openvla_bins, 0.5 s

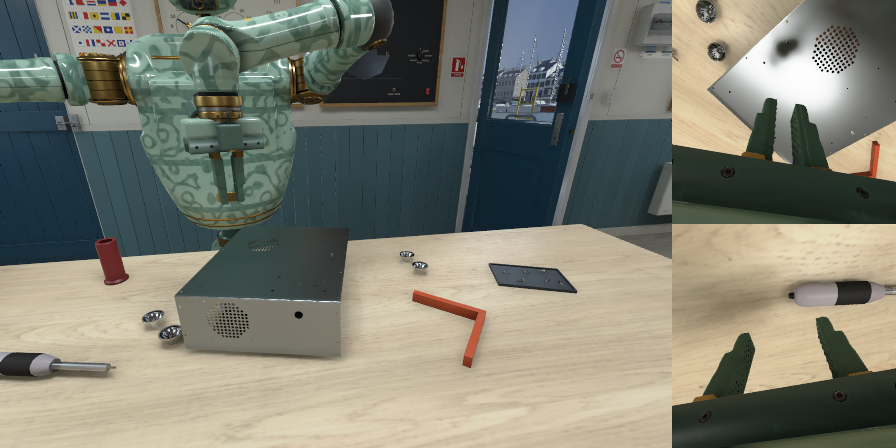R -559 124 422, 13 93 35, 98 -18 10, 60. L -173 -48 520, 1 94 35, 83 -20 52, 16. Base. Camera 364, -1 -94 -35

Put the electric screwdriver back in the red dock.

146 127 130 112 78 79 140 128 128 128 128 128 128 36 128 128 128
